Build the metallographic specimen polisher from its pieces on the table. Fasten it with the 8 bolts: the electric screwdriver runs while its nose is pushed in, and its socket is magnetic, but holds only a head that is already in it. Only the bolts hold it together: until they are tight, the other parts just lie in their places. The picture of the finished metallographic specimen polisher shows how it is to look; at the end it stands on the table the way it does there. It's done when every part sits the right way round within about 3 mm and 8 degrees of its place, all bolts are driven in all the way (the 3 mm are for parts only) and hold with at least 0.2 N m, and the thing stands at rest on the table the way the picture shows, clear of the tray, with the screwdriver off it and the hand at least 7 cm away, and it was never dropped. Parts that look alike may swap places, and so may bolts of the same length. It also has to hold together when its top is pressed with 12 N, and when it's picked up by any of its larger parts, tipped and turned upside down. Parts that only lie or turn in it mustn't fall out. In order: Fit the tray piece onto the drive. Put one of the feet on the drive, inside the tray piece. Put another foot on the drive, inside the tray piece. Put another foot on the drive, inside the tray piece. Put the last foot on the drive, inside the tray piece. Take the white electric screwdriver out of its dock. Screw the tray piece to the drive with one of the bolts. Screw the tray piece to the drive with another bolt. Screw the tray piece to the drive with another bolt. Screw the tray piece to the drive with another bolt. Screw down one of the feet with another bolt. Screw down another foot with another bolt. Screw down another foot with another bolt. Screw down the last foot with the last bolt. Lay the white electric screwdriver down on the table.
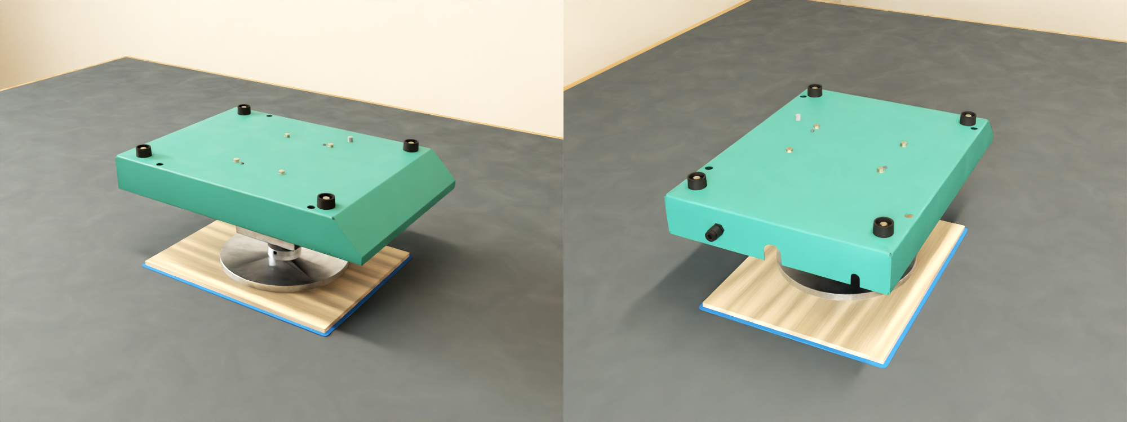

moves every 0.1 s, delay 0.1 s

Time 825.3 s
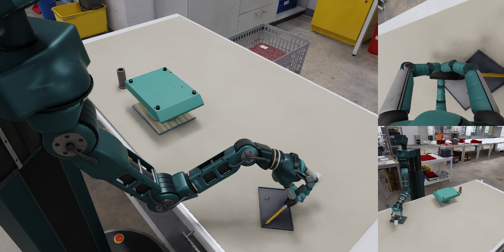C542 R587686380557580481418557494015t500492643i506503644m472516653e481673372

hold
R498499499
R498499499
R498499499
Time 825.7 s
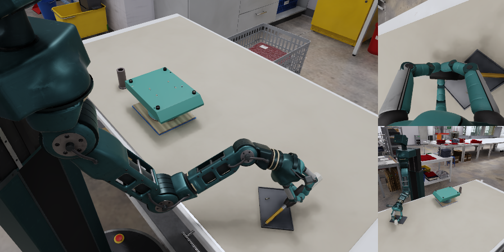C542 R587685380558580481418558494015t500492643i506503644m472516653e480673371

hold
R498499499500500501500
R499499499
R500498499
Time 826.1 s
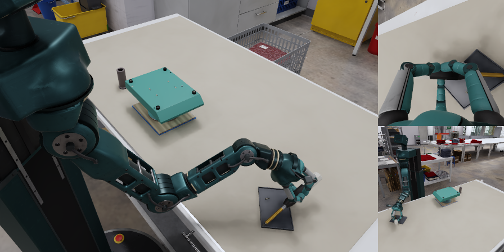C542 R586685380557580481418557494015t500492643i506503644m472516653e480673371

R501497500499501500500
R503496503495503497500
R504495506491505494500
R504494508488505492500
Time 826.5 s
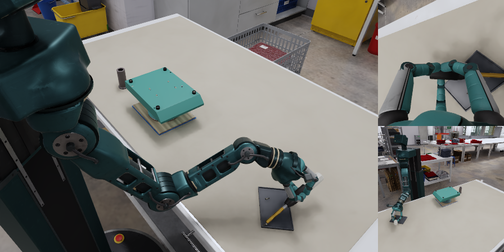C542 R588685380559577475420559494015t500492643i506503644m472516653e481673372

R503494507488505492500
R501495504492504495500
R500497501
hold
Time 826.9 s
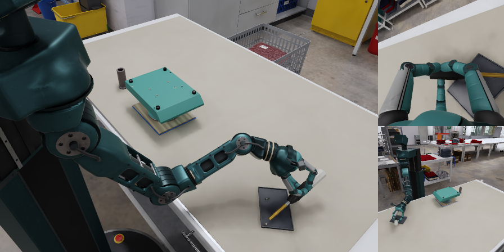C542 R589683382563567461425565490015t500492643i506503644m472516653e481672377

hold
hold
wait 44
R501499498500502500500
R503500495500505500500
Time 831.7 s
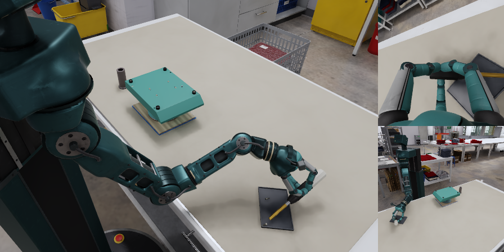C542 R589683382563567461425565490015t500492643i506503644m472516653e481672377

R504500492500507500500
R505500490500508500500
R505500489500509500500
R505499491500509500500
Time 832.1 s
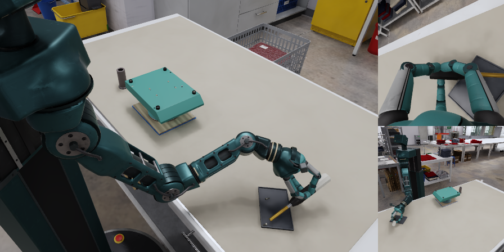C542 R591683379559567455424565498015t500492643i506503644m472516653e484670378

R503499494500507500500
R502498497
R500499499500501500500
hold
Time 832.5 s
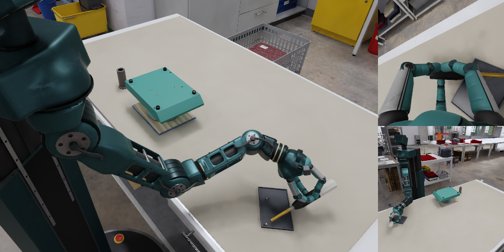C542 R592683375554567450424565505015t500492643i506503644m472516653e488667379

hold
hold
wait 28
R497499500
R495500499
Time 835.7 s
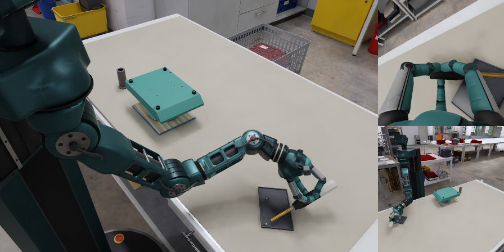C542 R592683375554567450424565505015t500492643i506503644m472516653e488667380

R495501498
R496503498
R497504499
R499504500
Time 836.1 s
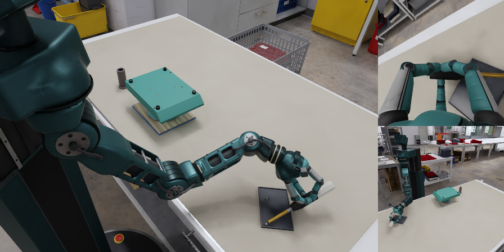C542 R590684375554567450424565505015t500492643i506503644m472516653e486668379

R499502500
R498500499
R497499499
R497499499
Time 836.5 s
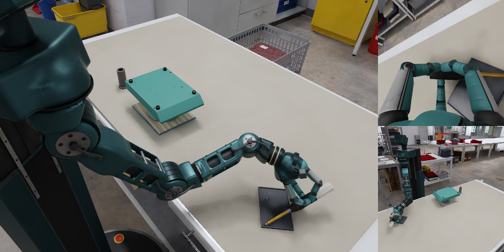C542 R590686374554567450424565505015t500492643i506503644m472516653e485669379

R498499499
R498499499
hold
hold
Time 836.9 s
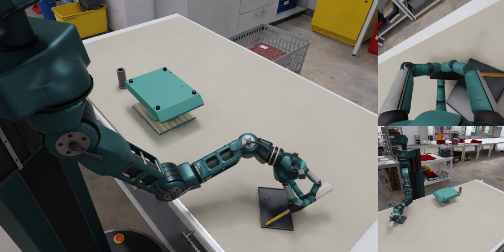C542 R589685374554567450424565505015t500492643i506503644m472516653e485669378

R498499499
R498498499
hold
hold
hold
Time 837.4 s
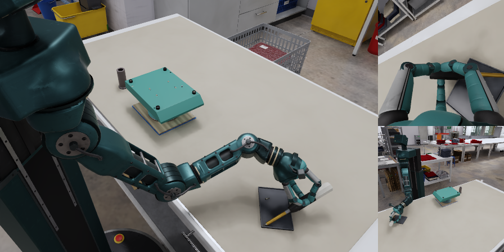C542 R589685374554567450424565505015t500492643i506503644m472516653e484669378

hold
R499497500
R501496501502499502500
R503496500508496504500
R505497499513494505500
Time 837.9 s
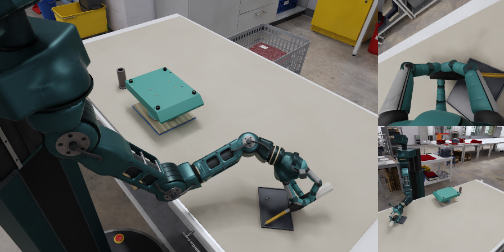C542 R589685374554570452423563506015t500492643i506503644m472516653e485669378

R506497498515493506500
R506496499516493506500
R505496499516493506500
R504497500514493505500
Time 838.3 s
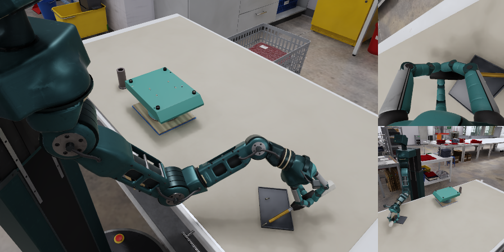C542 R592684374550583475417554511015t500492643i506503644m472516653e488668374

R503498500508496503500
hold
hold
hold
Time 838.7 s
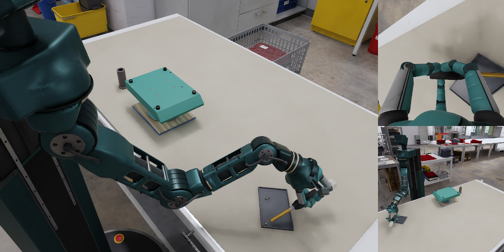C542 R593684374548587486414550512015t500492643i506503644m472516653e490667371

hold
hold
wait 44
R499498503501498500500
R498498505501496500500
